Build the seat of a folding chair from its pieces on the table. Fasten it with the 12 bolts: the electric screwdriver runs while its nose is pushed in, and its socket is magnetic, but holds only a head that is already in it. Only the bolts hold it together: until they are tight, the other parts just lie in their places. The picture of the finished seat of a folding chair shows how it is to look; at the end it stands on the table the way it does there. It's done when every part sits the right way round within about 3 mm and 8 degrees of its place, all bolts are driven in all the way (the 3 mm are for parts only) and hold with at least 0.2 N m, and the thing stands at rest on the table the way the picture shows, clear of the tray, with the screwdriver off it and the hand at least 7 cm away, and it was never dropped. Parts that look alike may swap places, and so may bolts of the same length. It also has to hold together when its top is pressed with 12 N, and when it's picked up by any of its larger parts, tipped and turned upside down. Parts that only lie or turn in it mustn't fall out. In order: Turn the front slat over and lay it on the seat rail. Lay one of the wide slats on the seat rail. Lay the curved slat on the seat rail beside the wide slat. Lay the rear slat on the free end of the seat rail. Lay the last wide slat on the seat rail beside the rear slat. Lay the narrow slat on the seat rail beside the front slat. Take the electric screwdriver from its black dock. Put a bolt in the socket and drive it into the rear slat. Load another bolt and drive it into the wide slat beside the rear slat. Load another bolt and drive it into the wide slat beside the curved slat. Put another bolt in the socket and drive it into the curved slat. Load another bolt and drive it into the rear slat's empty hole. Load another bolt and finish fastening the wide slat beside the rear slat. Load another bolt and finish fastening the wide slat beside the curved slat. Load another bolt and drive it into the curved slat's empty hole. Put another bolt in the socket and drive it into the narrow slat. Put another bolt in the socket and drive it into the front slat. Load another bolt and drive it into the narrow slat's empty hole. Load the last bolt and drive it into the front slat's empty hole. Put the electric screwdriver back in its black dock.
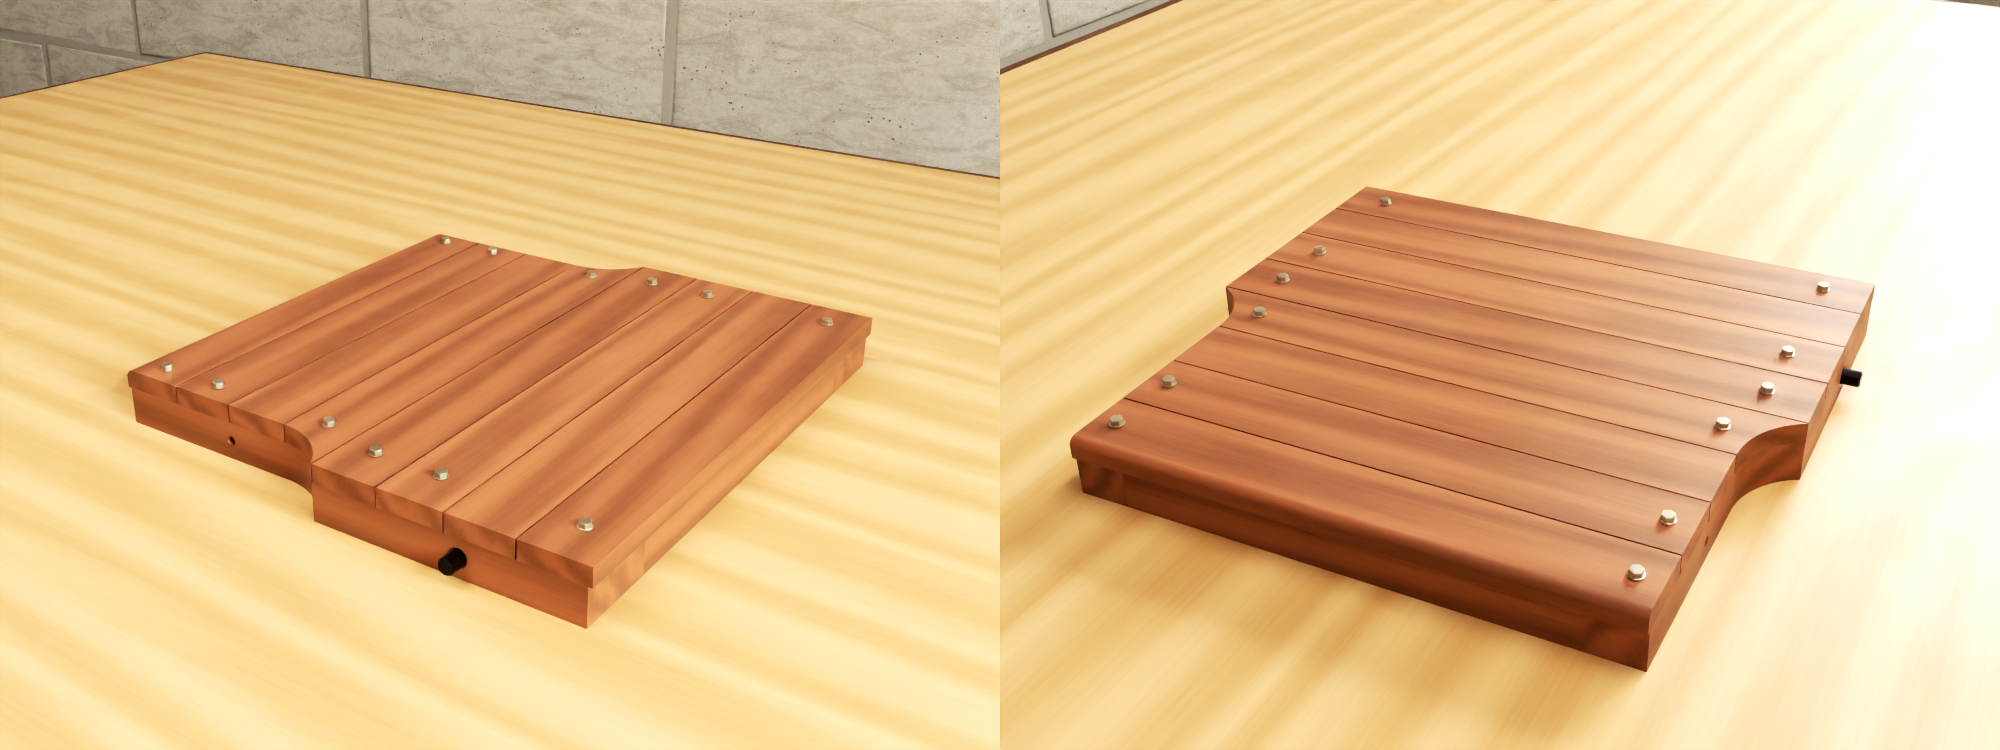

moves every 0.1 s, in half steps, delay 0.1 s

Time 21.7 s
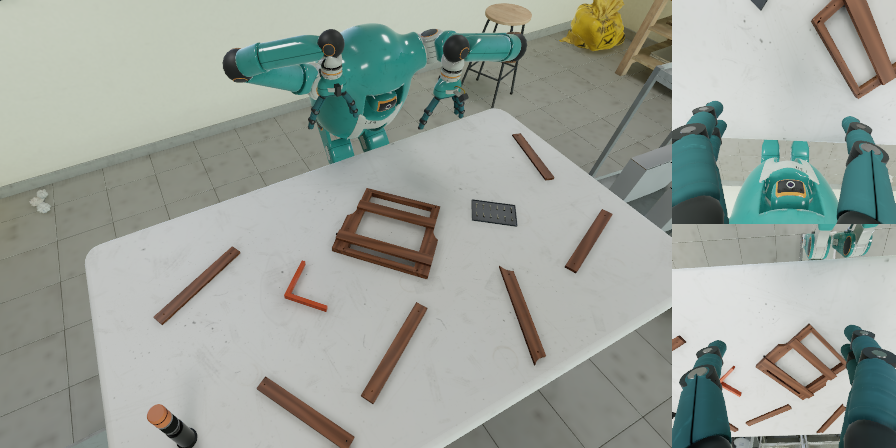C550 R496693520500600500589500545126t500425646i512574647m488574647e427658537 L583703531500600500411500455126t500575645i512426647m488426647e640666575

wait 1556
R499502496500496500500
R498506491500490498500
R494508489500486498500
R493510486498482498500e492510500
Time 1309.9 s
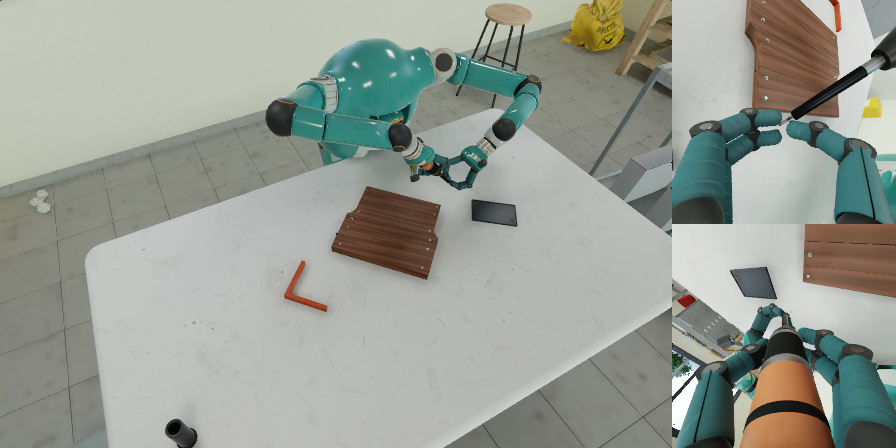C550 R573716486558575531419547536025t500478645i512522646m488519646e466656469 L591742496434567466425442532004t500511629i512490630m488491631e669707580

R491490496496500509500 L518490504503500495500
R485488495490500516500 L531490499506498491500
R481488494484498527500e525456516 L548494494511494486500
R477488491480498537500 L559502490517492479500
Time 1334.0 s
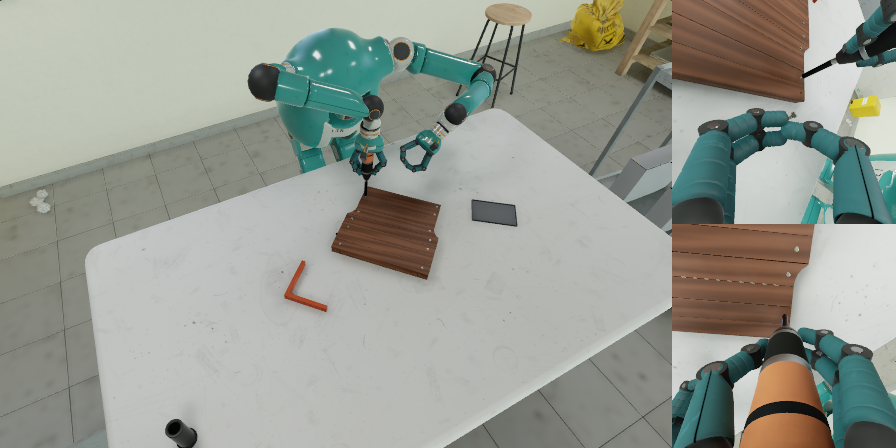C550 R523730500500600500403500523025t500479645i512522646m488519646e454645491 L557742516434567466425442532000t500506628i512496629m488496630e634708600

R498516500t500516494
hold
Rt500515494
R498516500
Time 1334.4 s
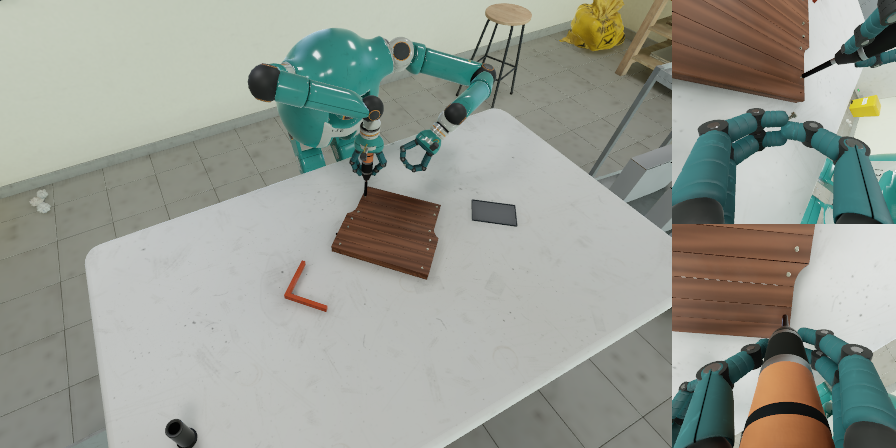C550 R523730500500600499403500523025t500479645i512522646m488519646e454646491 L557742517434567466425442532000t500506628i512496629m488496630e634708600

hold
hold
R500516500
hold
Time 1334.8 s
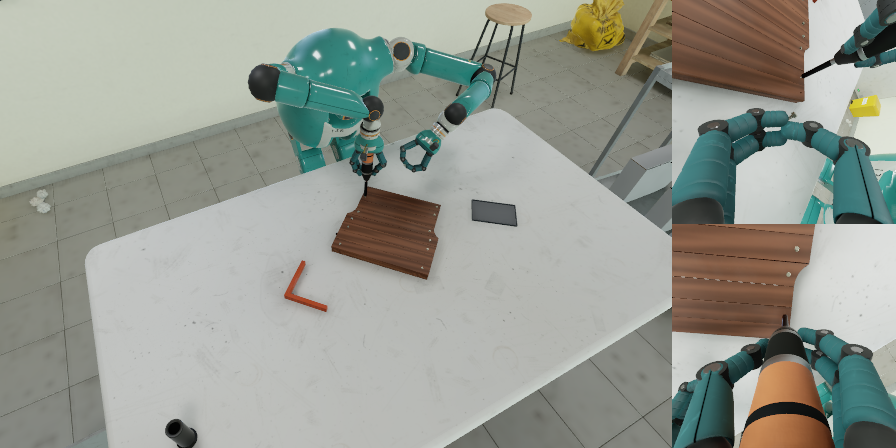C550 R523731500500600500403500523025t500479645i512522646m488519646e454646491 L557742517434567466425442532000t500506628i512496629m488496630e634708600

hold
hold
R498516500
hold
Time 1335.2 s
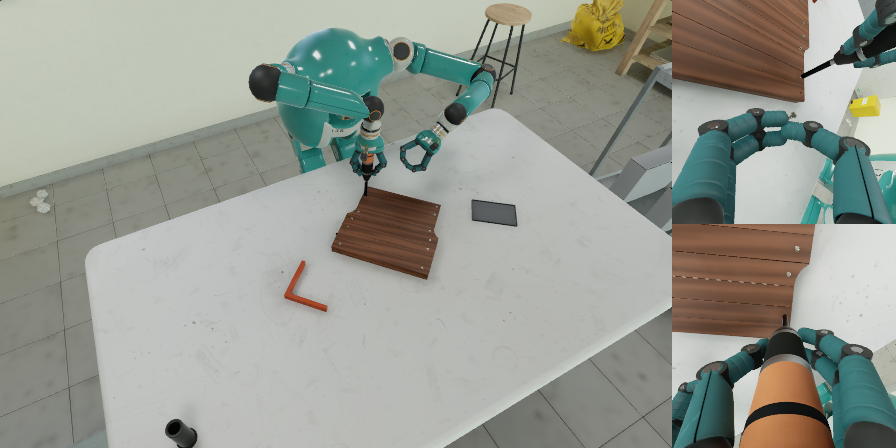C550 R524731500500600499403500523025t500479645i512522646m488519646e455646491 L557742516434567466425442532000t500506628i512496629m488496630e634708600

hold
hold
hold
hold
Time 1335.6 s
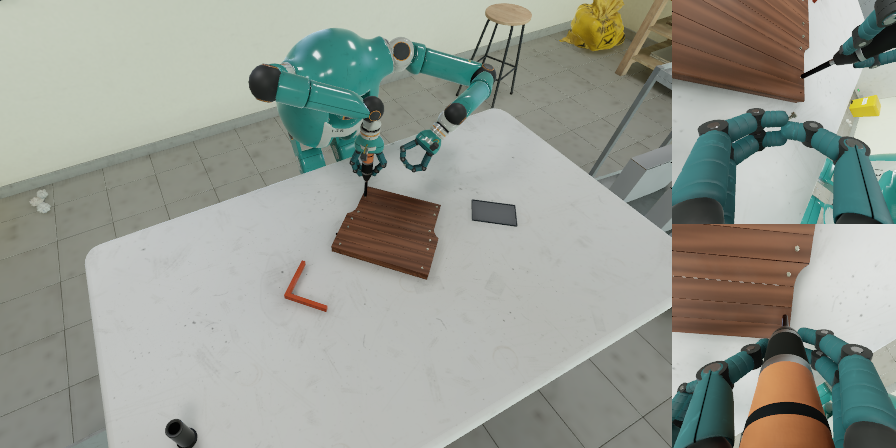C550 R524731500500600499403500523025t500479645i512522646m488519646e454646491 L557742516434567466425442532000t500506628i512496629m488496630e634708600

hold
hold
hold
hold
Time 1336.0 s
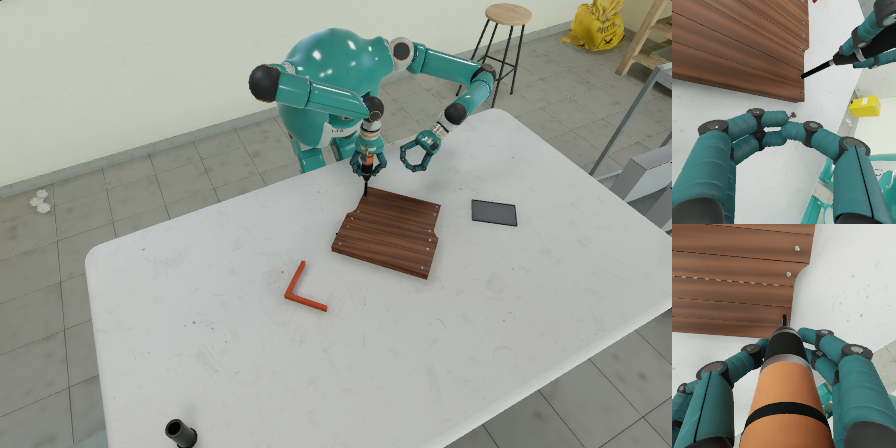C550 R524731500500600499403500523025t500479645i512522646m488519646e454646491 L557742516434567466425442532000t500506628i512496629m488496630e634708600

R498514500
hold
hold
R498514500
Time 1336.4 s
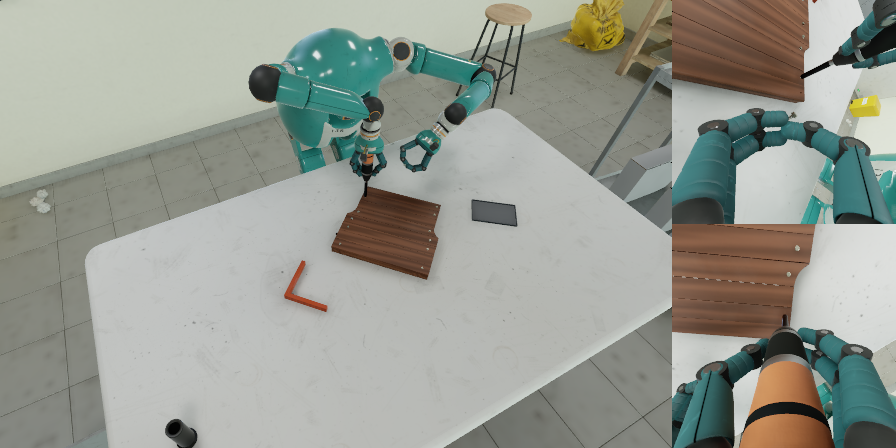C550 R523731500500600499403500523025t500479645i512522646m488519646e454646491 L557742516434567466425442532000t500506628i512496629m488496630e634708600

hold
hold
R498514500
hold
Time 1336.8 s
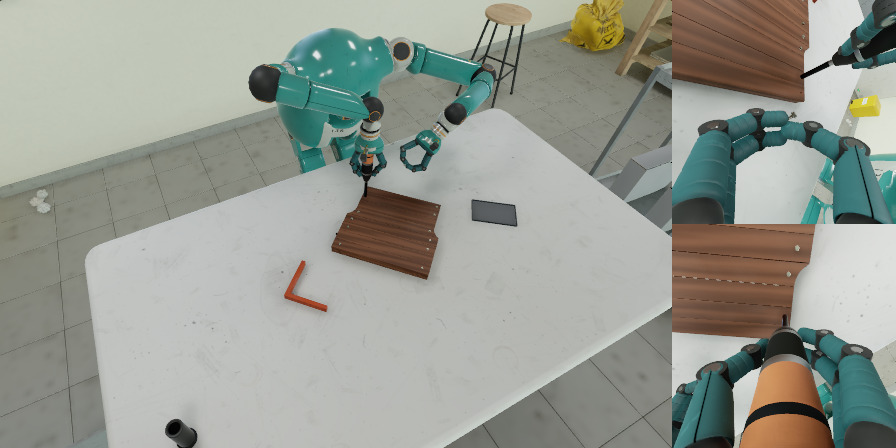C550 R523731500500600499403500523025t500479645i512522646m488519646e454646491 L557742516434567466425442532000t500506628i512496629m488496630e634708600

hold
R498514498
hold
R498514500
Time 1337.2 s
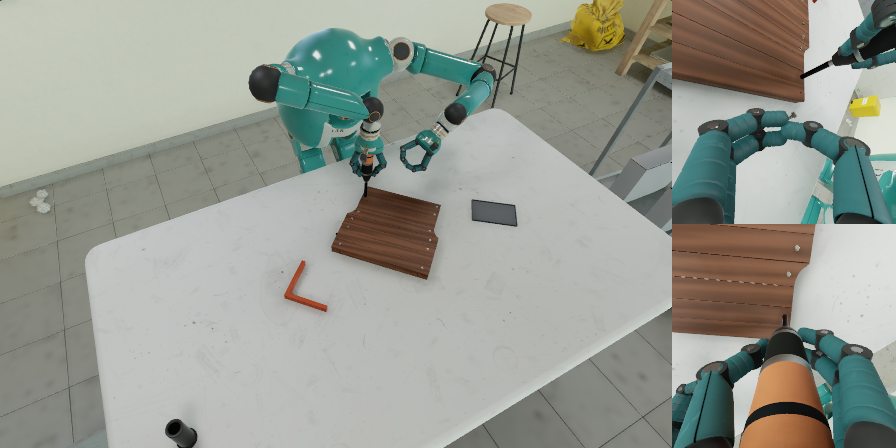C550 R523732500500600500403500523025t500479645i512522646m488519646e454646491 L557742516434567466425442532000t500506628i512496629m488496630e634708600

hold
R498514500
hold
hold
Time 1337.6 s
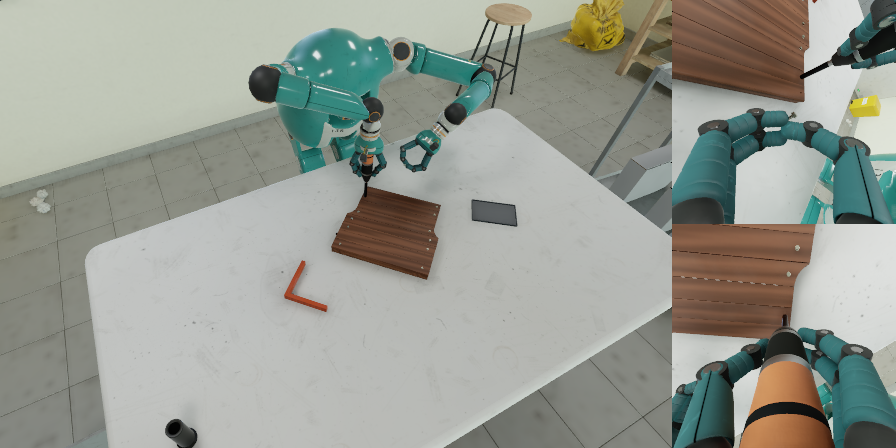C550 R523732500500600500403500523025t500479645i512522646m488519646e454646491 L557742516434567466425442532000t500506628i512496629m488496630e634708600

R498514500
hold
hold
R500514500
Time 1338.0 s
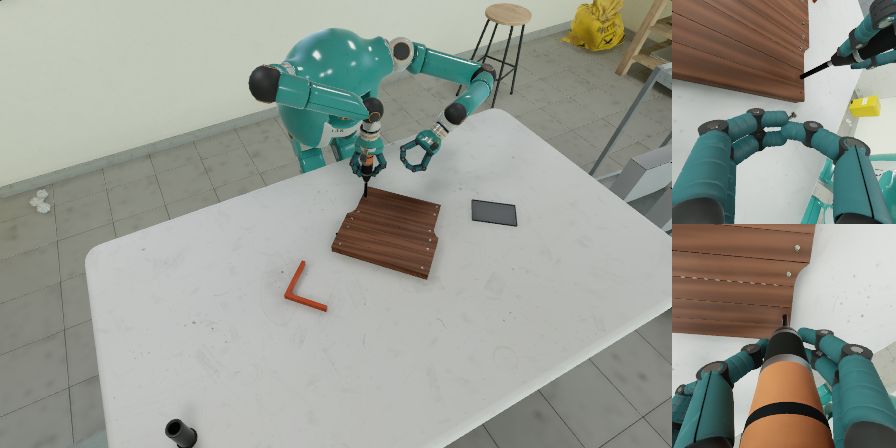C550 R523732500500600500403500523025t500479645i512522646m488519646e454646491 L557742516434567466425442532000t500506628i512496629m488496630e634708600

hold
Rt500514495
hold
hold
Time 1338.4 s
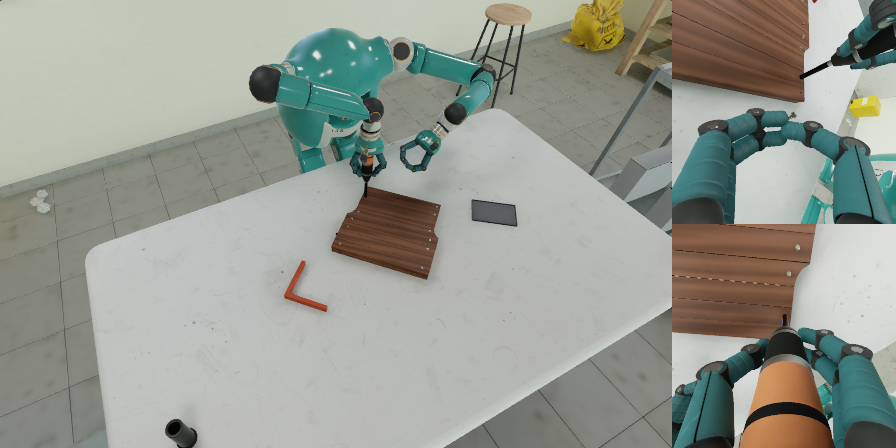C550 R524732500500600500403500523025t500479645i512522646m488519646e455646491 L557742516434567466425442532000t500506628i512496629m488496630e634708600

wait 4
R498508500502498500500
R498502500502494500500
R498496500i500485495
R500492502
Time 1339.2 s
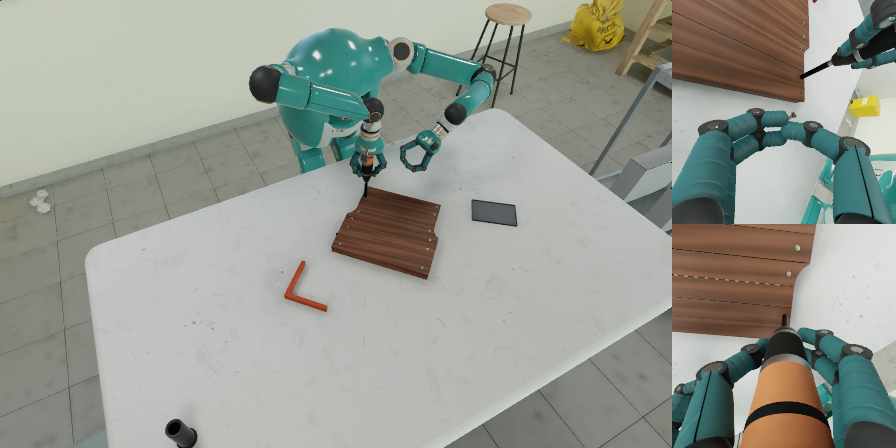C550 R523732500500600500402500521025t500478645i512522646m488519646e454646491 L557742516434567466425442532000t500506628i512496629m488496630e634708600

R500490502
R500488500m500493498
R500488500
Rt500514495i500486495
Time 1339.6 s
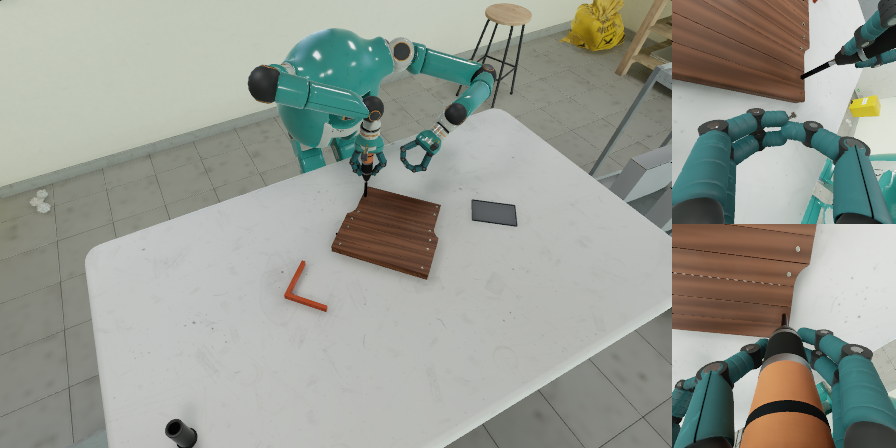C550 R523730500500600500402500521025t500478645i512522646m488519646e454646491 L557742516434567466425442532000t500506628i512496629m488496630e634708600

Rm500494497
Rt500513495
R500498500
Rt500514495m500493498
Rt500515494i500485494m500492497
hold
hold
hold
Rt500516494i500484495
hold
hold
hold
hold
Rt500515494
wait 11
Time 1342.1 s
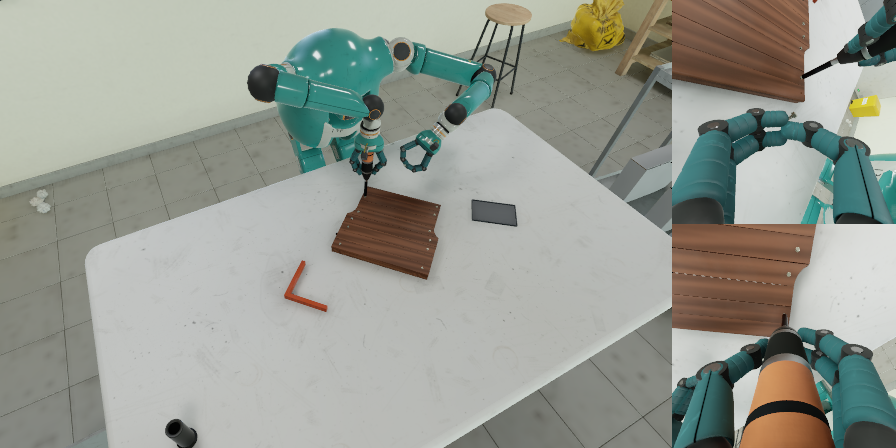C550 R523729500500600500402500521025t500478645i512522646m488519646e454646491 L557742516434567466425442532000t500506628i512496629m488496630e634708600

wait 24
R500492500
R500486498
R500474498
R500464500500500498500e488484510
R502450498504500491500
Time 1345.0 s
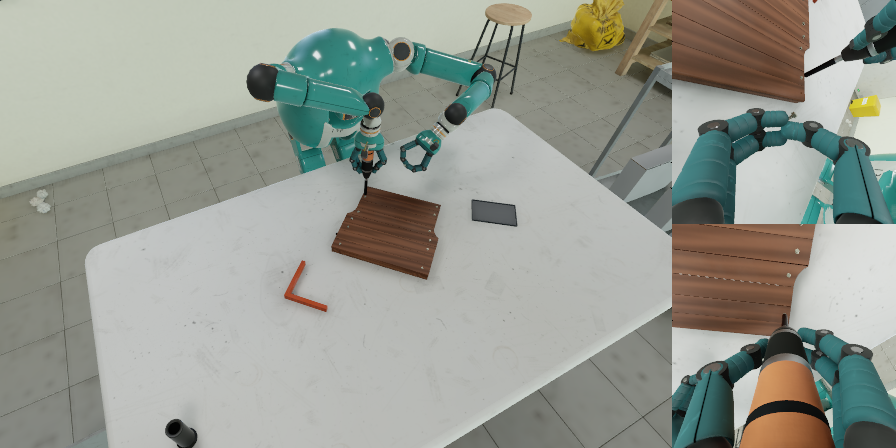C550 R523726500500600500402500521025t500478645i512522646m488519646e452644492 L557742516434567466425442532000t500506628i512496629m488496630e634708600

R503442497508500483500
R503438495516502473500
R503438495522502464500
R503442495526502455500
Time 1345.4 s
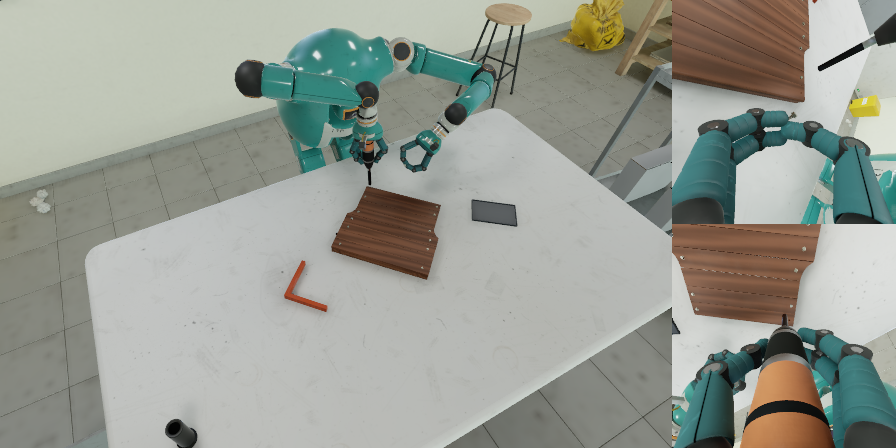C550 R524715500512599507403511521025t500478645i512522646m488519646e443644493 L557742516434567466425442532000t500506628i512496629m488496630e634708600

R503446497527502449500e409536503
R503454495527502453500
R504460493523502460500
R503474495517500471500
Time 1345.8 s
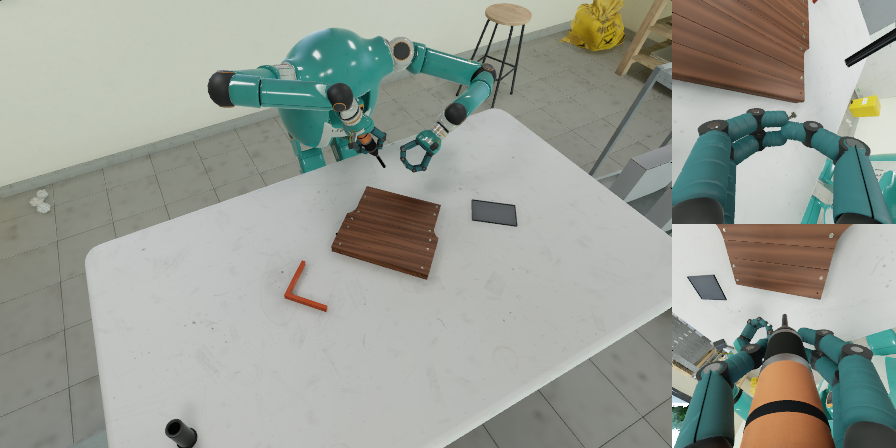C550 R526703499548583526413541529025t500478645i512522646m488519646e422653493 L557742516434567466425442532000t500506628i512496629m488496630e634708600

R503482497511500480500
R502490498506500489500
hold
hold
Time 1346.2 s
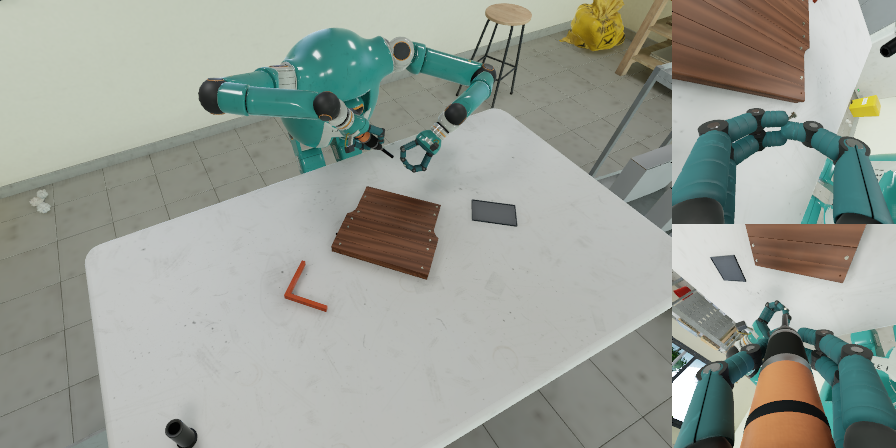C550 R527699498559574532419550532025t500478645i512522646m488519646e419656493 L557742516434567466425442532000t500506628i512496629m488496630e634708600

hold
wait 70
R502502502
R509510506
R518522512498498502500
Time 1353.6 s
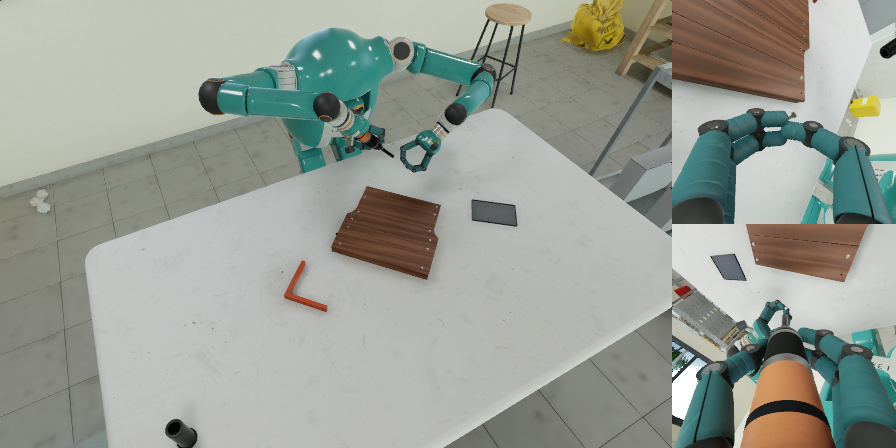C550 R528700499559574532419550532025t500478645i512522646m488519646e420656493 L557742516434567466425442532000t500506628i512496629m488496630e634708600

R529536518
R536544522498498500500
R536546522496496499500e538500486
R531540519
